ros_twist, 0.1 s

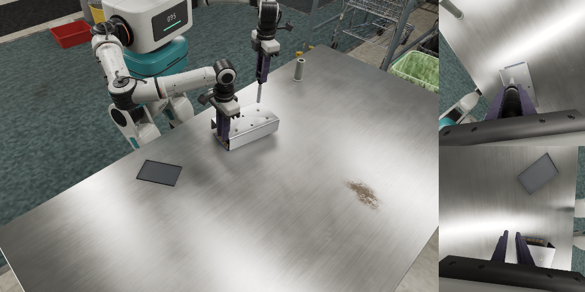R 521 -198 914, 0 0 -100, -91 42 0, 20. L 506 87 997, 0 0 -100, 84 -55 0, 30. Base. Camera 1008 -952 1745, -39 59 -70, 83 56 1

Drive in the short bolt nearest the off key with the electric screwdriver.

right_twist: {linear: {x: -0.001, y: -0.001, z: 0.000}, angular: {x: 0.05, y: -0.07, z: 0.00}}
right_gripper: {position: 0.039}
left_twist: {linear: {x: 0.000, y: 0.000, z: 0.000}, angular: {x: 0.00, y: 0.00, z: -0.09}}
left_gripper: {position: 0.014}
cmd_vel: {linear: {x: 0.000, y: 0.000}, angular: {z: 0.00}}
